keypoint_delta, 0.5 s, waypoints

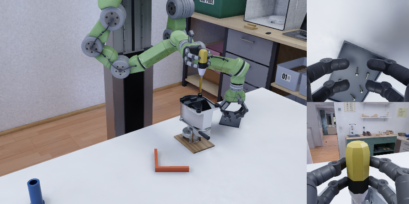R 211 481 1340, 35 7 -94, -94 -1 -35, 26, tips 18 -21 146, 18 22 146, -18 21 146, -18 -21 145. L 393 798 1436, 0 100 0, -100 0 -5, 24, tips 18 20 131, 18 -20 130, -18 -20 130, -18 20 130. Base. Camera 1597, 1 45 89, 100 -1 0

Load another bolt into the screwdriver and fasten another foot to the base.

R500486500486501495514501506t501532484i501454470m501453470r501544474 L500500500t500499500i500500500m500501500r500499500 B500500500
